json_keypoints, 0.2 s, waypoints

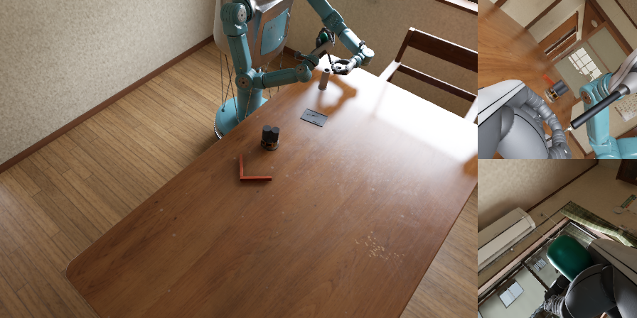R 411 13 1093, -56 74 38, 82 42 39, 0, tips 12 39 123, 18 44 122, 6 42 75. L 462 45 897, -79 -60 7, -59 80 12, 0, tips 18 -41 105, 19 -53 107, 7 -44 65. Base. Camera 1078 -1361 2031, -40 47 -79, 75 66 1
{"right": {"points": [477.7, -75.5, 1047.0, 402.6, 8.7, 1089.0, 419.0, 17.1, 1096.8], "thumb": [11.6, 38.5, 123.4], "index": [18.1, 44.1, 121.8], "middle": [5.7, 42.0, 75.2]}, "left": {"points": [557.5, 117.9, 888.9, 456.3, 53.4, 898.6, 468.1, 37.5, 896.1], "thumb": [18.2, -40.8, 105.4], "index": [19.1, -53.4, 107.5], "middle": [6.6, -44.3, 64.6]}, "base": [0.0, 0.0, 0.000]}

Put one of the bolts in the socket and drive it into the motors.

{"right": {"points": [477.3, -75.4, 1049.1, 402.0, 9.2, 1089.9, 418.4, 17.7, 1097.6], "thumb": [19.5, 71.8, 106.8], "index": [23.2, 21.5, 106.9], "middle": [5.9, 41.9, 71.9]}, "left": {"points": [556.3, 115.1, 893.1, 454.9, 51.1, 902.9, 466.9, 34.8, 900.5], "thumb": [19.1, -45.4, 102.9], "index": [20.3, -48.1, 104.2], "middle": [6.6, -44.3, 64.3]}, "base": [-0.2, 0.0, 0.000]}
